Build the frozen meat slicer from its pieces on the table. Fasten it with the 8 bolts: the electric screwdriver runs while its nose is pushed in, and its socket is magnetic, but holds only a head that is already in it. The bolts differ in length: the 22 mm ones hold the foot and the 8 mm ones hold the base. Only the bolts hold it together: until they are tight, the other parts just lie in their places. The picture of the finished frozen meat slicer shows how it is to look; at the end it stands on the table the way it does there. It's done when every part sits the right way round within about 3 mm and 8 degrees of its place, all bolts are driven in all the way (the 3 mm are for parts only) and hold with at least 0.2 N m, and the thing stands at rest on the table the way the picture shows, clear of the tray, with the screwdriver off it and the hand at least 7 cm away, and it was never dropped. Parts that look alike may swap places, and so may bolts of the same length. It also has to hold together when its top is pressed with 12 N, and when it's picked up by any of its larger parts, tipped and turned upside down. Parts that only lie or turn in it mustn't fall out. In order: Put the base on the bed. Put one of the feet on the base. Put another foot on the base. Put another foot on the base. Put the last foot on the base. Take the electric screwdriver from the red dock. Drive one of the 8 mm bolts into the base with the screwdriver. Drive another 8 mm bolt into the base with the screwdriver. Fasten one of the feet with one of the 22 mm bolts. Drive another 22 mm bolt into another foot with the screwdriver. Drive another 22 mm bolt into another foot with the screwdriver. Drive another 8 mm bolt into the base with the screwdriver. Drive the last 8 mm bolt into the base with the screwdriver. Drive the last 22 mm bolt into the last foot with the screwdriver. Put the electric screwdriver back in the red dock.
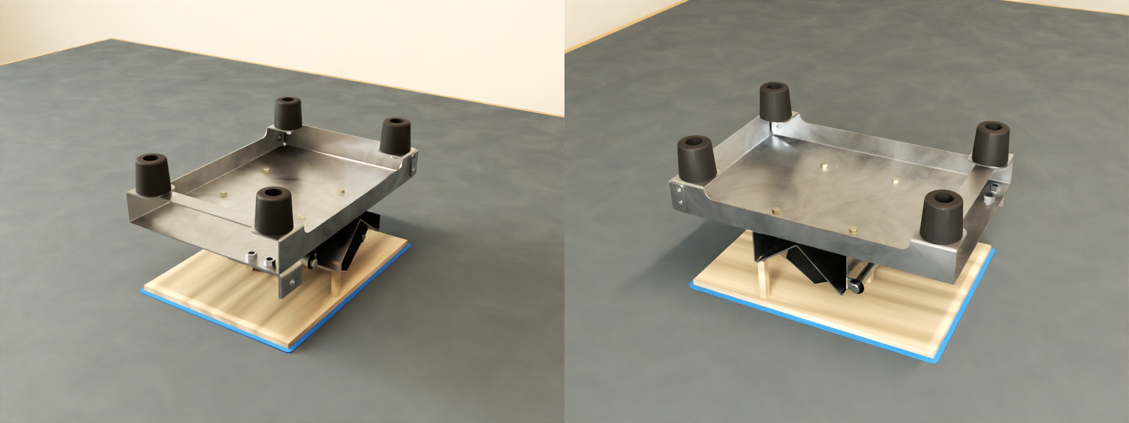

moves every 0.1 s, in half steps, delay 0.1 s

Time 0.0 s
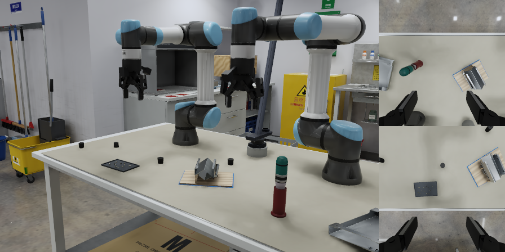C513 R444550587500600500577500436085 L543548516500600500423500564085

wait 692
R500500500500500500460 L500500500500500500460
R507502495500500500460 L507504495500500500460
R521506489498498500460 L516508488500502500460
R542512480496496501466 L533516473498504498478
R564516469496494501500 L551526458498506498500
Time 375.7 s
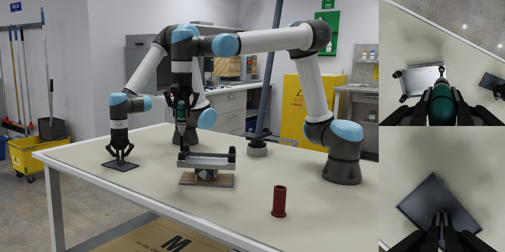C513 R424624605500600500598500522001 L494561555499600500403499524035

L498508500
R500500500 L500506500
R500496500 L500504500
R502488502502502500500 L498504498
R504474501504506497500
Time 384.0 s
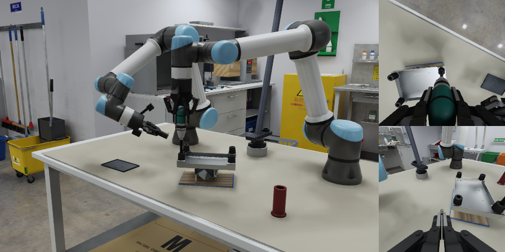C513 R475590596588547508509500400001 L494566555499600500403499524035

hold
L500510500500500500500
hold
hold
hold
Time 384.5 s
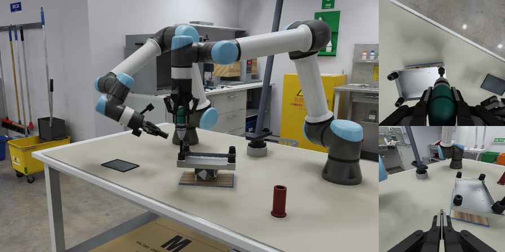C513 R475590596588547508509500400001 L494566555499600500403499524035

hold
hold
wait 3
L500506500
L500500498
L498484500500502500500
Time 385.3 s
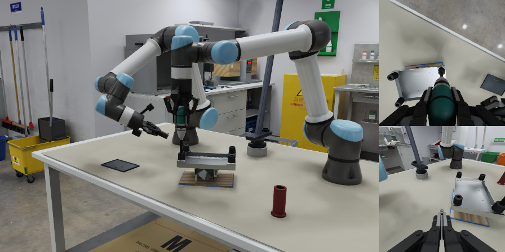C513 R475590596588547508509500400001 L494566555499600500403499524035

L497466505498504502500
L494446517497508505500
L493432535497514508500
L493432553497520510500
L494436570498524512500
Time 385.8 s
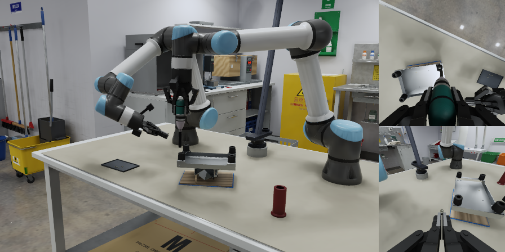C513 R475590596588547508509500400001 L493556559496600499405497530035

L493446582498526512500
L490460588498526512500
L487480591498526512500
L482498589496526513500
L483514579498524512500
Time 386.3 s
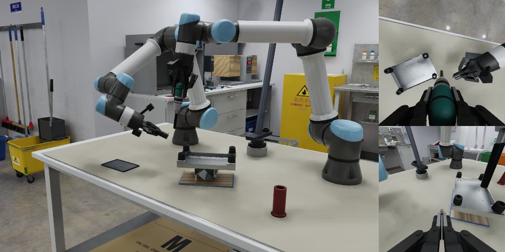C513 R475590596588547508510500400001 L490544584483599498417487554035

L482526559499518510500
L485528536499512506500
L490522516499506504500
L495512505
hold
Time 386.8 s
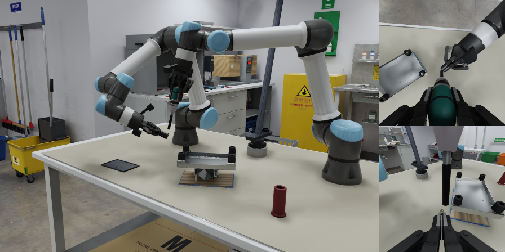C513 R475590596588547508509500400001 L486550595477597499425483564035

hold
hold
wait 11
L500498500500502500500
hold
hold
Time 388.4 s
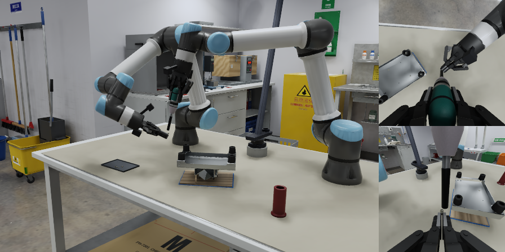C513 R475590596588547508509500400001 L486551595476597499426483565035

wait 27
L502500500
L502506502500498500500
L503508504
L503508506
R500498500 L503506506
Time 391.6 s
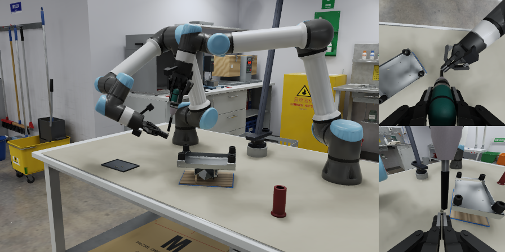C513 R475590596588547508509500400001 L487552596477597499425483564035

L501506504
L500504502502496500500
L500504500504484499500
L500502500506476501500
L500502500506470501500
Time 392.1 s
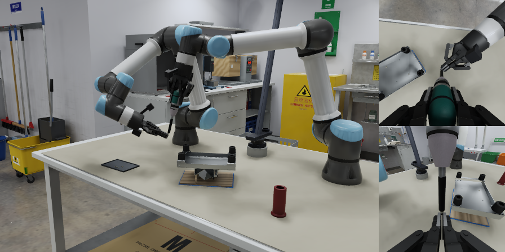C513 R475590596588547508509500400001 L487554596477597499421482558035

L500502498508468501500
L500500498508470501500
L498500500508468499500
L498502502508464499500
L500504502508462501500
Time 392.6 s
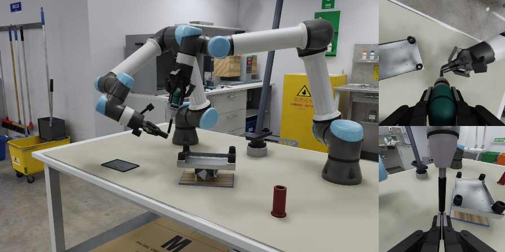C513 R475590596588547508510500400001 L487554596477597499407478530035

L502504500510460501500
hold
L500504498498516500500
L498504500490546499500
L496502501486556498500
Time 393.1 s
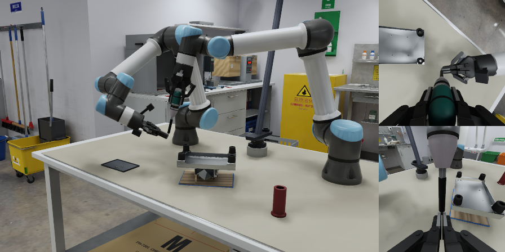C513 R475590596588547508510500400001 L487554596476597499404477514035

L496502501486558498500
L498502502486560500500
L500504502486560500500
L500504502486560500500
L500504502486562500500
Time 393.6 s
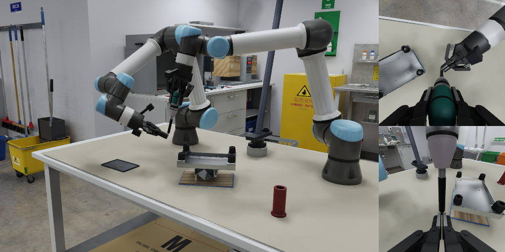C513 R475590596588547508509500400001 L487554596477597499425483564035

L498502502486562500500
L498502502486560500500
L498502500486556500500
L500504500490546499500
L500500500494524501500
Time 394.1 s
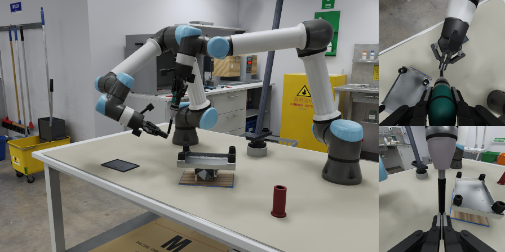C513 R475590596588547508509500400001 L487555597476597499474495596035

hold
L498500500500502500500
hold
hold
hold
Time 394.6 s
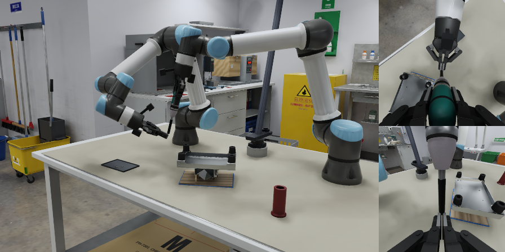C513 R475590596588547508509500400001 L487555597477597499480496598035

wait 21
R500498500500500498514
R502500500500500500503
L500502500
hold
hold
L502496500
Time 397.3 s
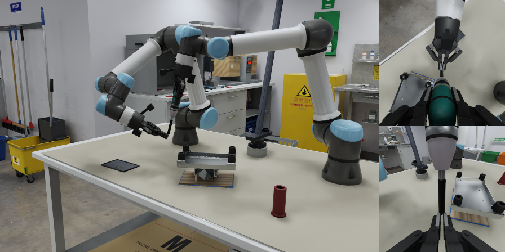C513 R475590596588547508509500400008 L487555597477597499480496598035

L504490497
R496498501 L510478488500500498500
R488494500 L521466475501500496500
R477490497502502502500 L532466457501500492500
R467488497505506505500 L542474439501500490500
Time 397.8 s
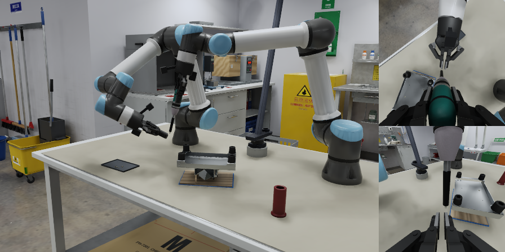C513 R474590596588547508509500400008 L489551594478597499480496598035

R459488498506512511500 L544490425500500488500
R454492501508518517500 L543508417500500488500
R452498501511520521500 L540528415500500486500
R452502501512522525500 L537540420500500486500
R450504501512524527500 L532552429500500486500
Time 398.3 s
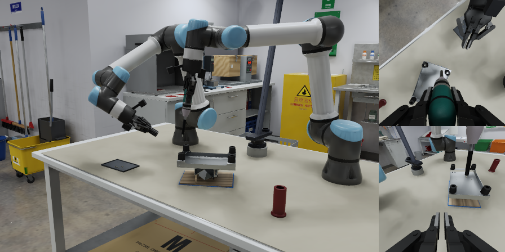C513 R462588595581559500494508400008 L501552572489599500480497598035

R450508501512524527500 L527562436500500488500
R452514503512524527500 L521564449501500490500
R454518505512526527500 L515560465501500492500
R454522505512524527500 L512542482499500494500
R453526509514524526500 L507526491
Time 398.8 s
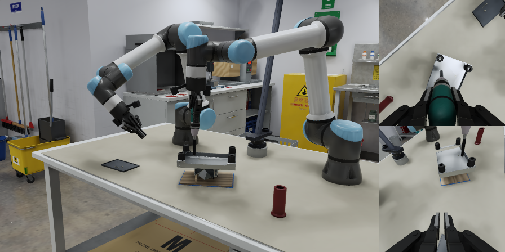C513 R448591596564577491469515406008 L508568558499600502480498598035

R455528508512524527500 L502510498
R459532508512524527500
R463536507512524527500 L500498500
R467538507512526529500
R471540506512524529500
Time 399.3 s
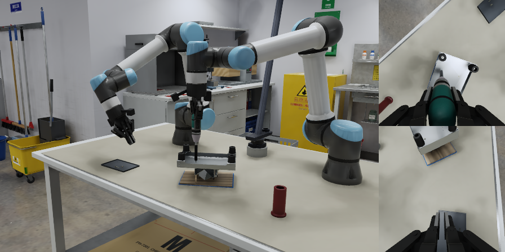C513 R437599598542590489445516418008 L508571558499600501480499598035

R473540506514524526500
R475544508514524526500
R477544507512524529500
R480546505512524529500
R482548503512524527500
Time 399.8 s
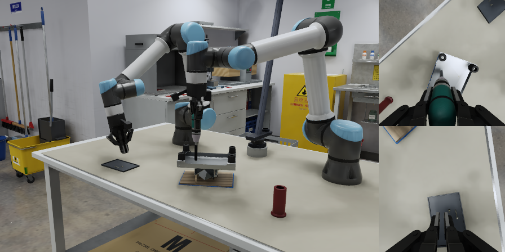C513 R429611600517598494425509434008 L508571558499600501480499598035

R484546504511520523500
R488538504509516519500
R492528501506510513500
R498518500503504506500
R500510500
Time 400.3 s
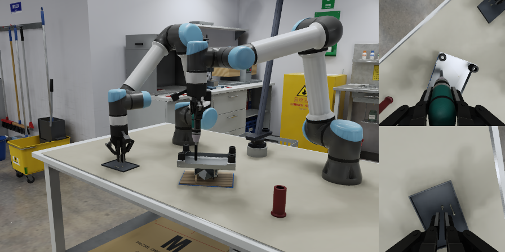C513 R426620600502600500416501447008 L508571558499600501480499598035

R500504500500500502500
hold
hold
hold
hold
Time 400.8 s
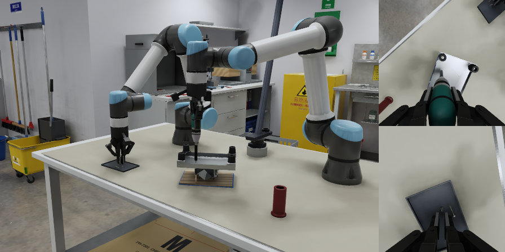C513 R426621600500600501415501447008 L508571558499600501480499598035

hold
hold
hold
hold
hold
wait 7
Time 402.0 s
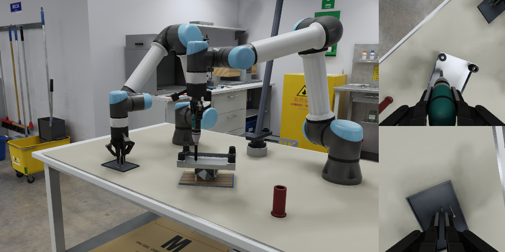C513 R426621600500600501415501447008 L508571558499600501480499598035

hold
hold
hold
hold
hold
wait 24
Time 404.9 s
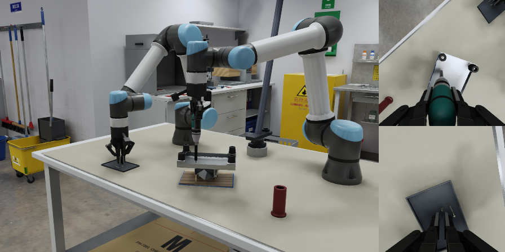C513 R426621600500600501415501447008 L508571558499600501480499598035

hold
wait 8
L500500500
R500504500498496500500 L502504500
R500506500 L504508499
R500508502500498500500 L504508497
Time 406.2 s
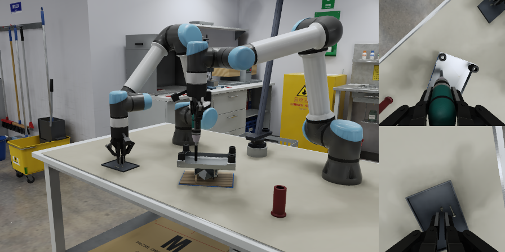C513 R426622600500600500416500445008 L508572557500600501480499598035

R500506500 L504506497
R500504500 L502504500
R500502500 L502504500
R500504500
R500504500 L500502500
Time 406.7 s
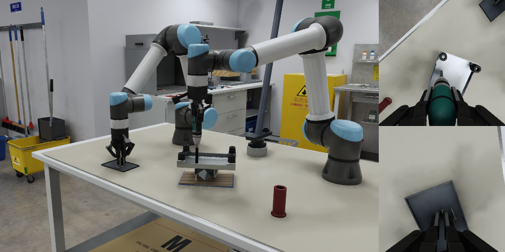C513 R426623601500600500416500445008 L509574557499600501480499598035

R500504500 L500502500
hold
R500502500 L500502500
R500502500 L500502500
L500500500500500498500
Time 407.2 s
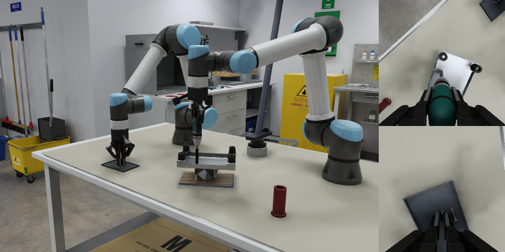C513 R426624601500600500416500445008 L509575557499600501480499598035

R498502500
hold
hold
R500502500
hold
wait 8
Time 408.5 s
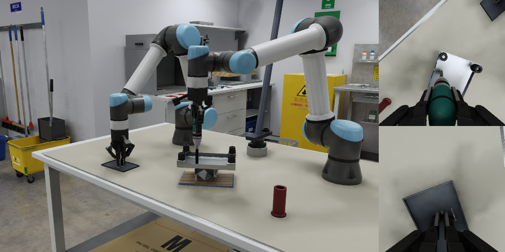C513 R426624601500600500416500445008 L509575557499600501480499598035

hold
hold
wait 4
R500502500500500500495 L500500500
L502504498
L502506498
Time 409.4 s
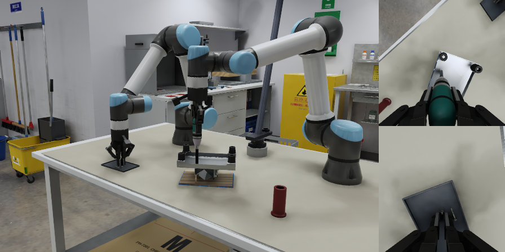C513 R426624601500600500416500445008 L509575557499600501480499598035

L500510500
R500500500 L500514500
R500496500 L500512500
R502488500498500500500 L502510500
R508472499493498497500
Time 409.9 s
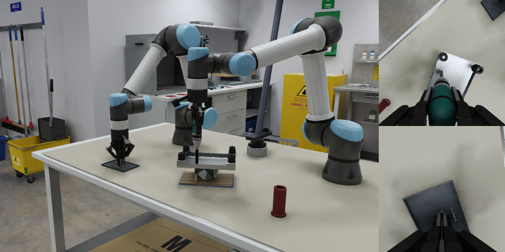C513 R426624601500600500416500445001 L509576557500600501480499598035

R516456500489498492500
R526446498480500485500
R538444499473500480500
R548448497471498478500 L500510500
R554452496469498478500
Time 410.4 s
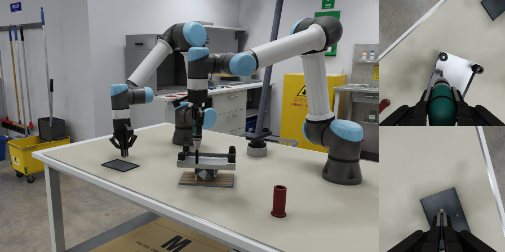C513 R433611600511598483417500444001 L509576557499600501480499598035

R560458497468500476500
R563460499468500476500 L502510502
R566462499466498477500
R570466498466498477500 L502510500
R572472498468498476500
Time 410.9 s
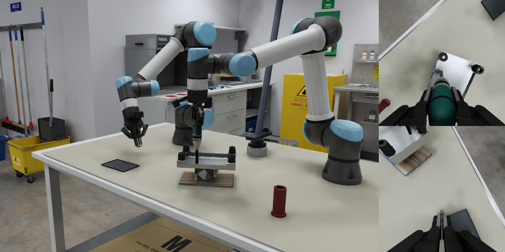C513 R450600600530585456417500444001 L509577557499600501480499598035

R573474500468498476500 L502510500
R573476502466498475500
R573478500466498477500
R568478496469498478500 L500510500
R556480496473498480500
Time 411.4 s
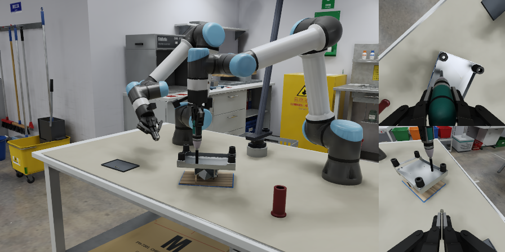C513 R469593600545560434418499443001 L509577557499600501480499598035

R540486498482498484500 L502510500
R526492498488500490500
hold
L500510502
R500500500
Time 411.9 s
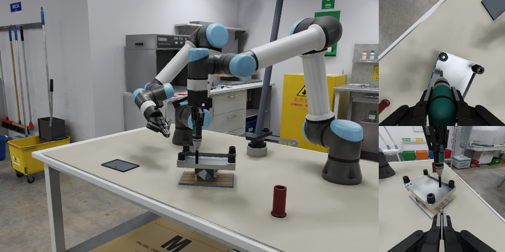C513 R477590599550547428418500443001 L509577557499600501480499598035

hold
L502510500
hold
hold
hold
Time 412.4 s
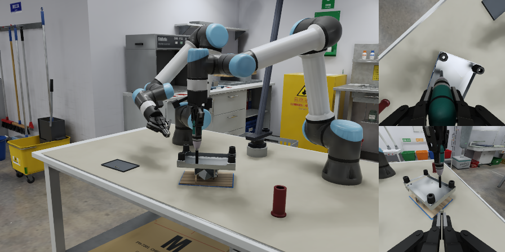C513 R477590599550547428418500443001 L509577557500600501480499598035

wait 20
L502504500
L502494500
L499474504502494498500
L493452511502490500500
L483428523504482501500
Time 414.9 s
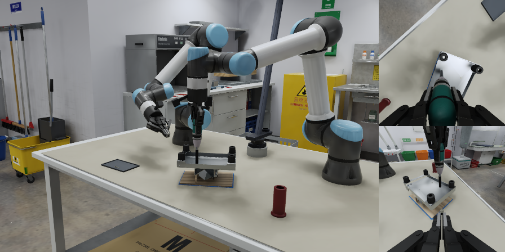C513 R477590599551547428418500443001 L509573558500600502477498597035

L473418534508474501500
L462420544510468501500
L452422549510464503500
L446430558512464502500
L441440565512464502500
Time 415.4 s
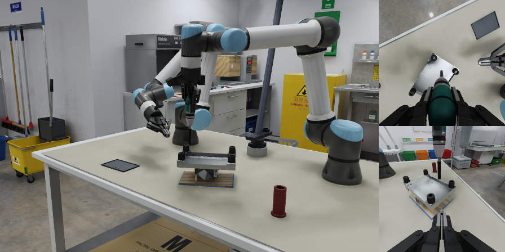C513 R477590599550547428418500443001 L501555567498600507455492589035

L439462567512464502500
L439482569510466503500
L446506562510470503500
L457522551508476503500
L474522528504486501500
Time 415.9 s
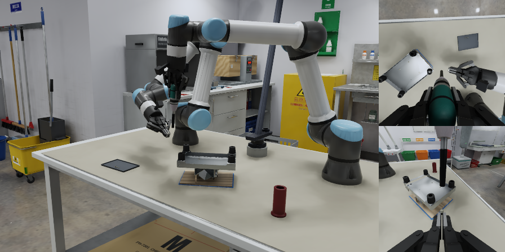C513 R477590599550547428418500443001 L484547586492598516428483567035

L490516512502494502500
L498506502
L500502500
hold
L500498500
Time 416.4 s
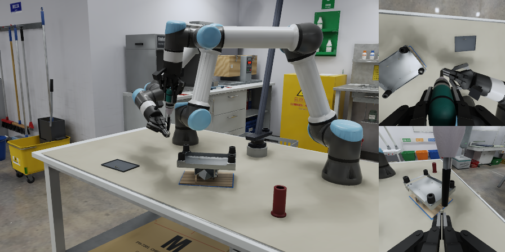C513 R477590599551547428418500443001 L481551589491598517425482563035

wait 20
L500500502
L503502504
L503504504
L503506504
R500498500 L503506504
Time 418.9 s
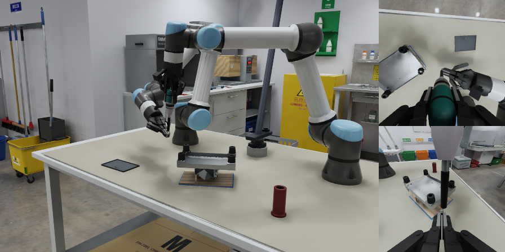C513 R477590599551547428418500443001 L482552589491598517425482563035

L503504504
L500502502500494500500
L500504502502482498500
L500502500503474495500
L502502500503472493500
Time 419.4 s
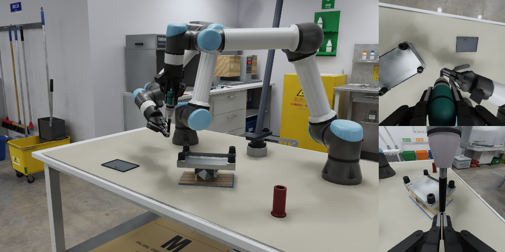C513 R477590599551547428418500443001 L482553590490598517419482556035

L502502498503470493500
L500500498503468493500
L500500498503466493500
L498502500503464493500
L500502502503460493500
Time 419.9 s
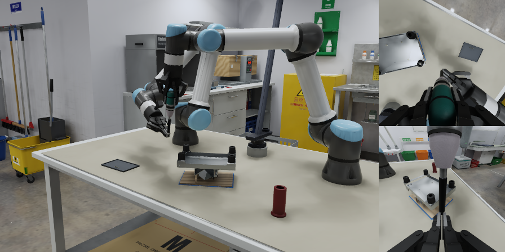C513 R477590599550547428418500443001 L482553590491598518404486525035

L500504502503460492500
L500504502501482496500
L500504500499520504500
L500502500495546509500
L498502500495556509500
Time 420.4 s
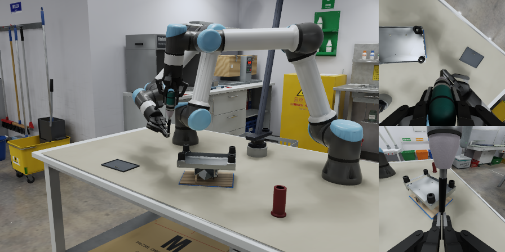C513 R477590599550547428418500443001 L482553590490598517404486525035

L498504502495560511500
R500498500 L500504502493562511500
L501502504493560511500
L500502502493560511500
L500500502495560511500
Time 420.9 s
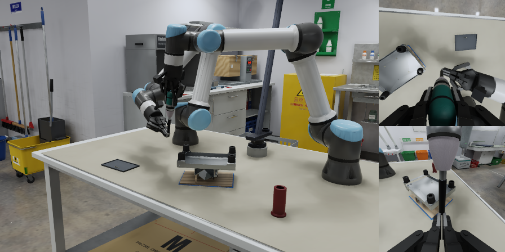C513 R477590599550547428418500443001 L482554590490598517429481568035

L500500500495560511500
L500500500495558509500
L500500500495556509500
L502500500495542507500
L502500500499520504500
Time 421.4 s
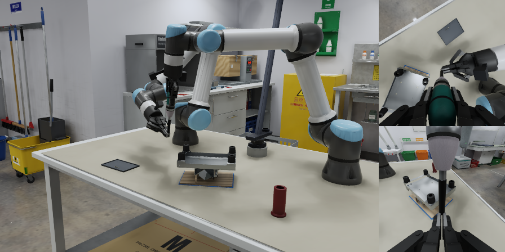C513 R477590599550547428418500443002 L482554590490598518479481596035

hold
hold
hold
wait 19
R500500500498500500514
R500500500498500500503
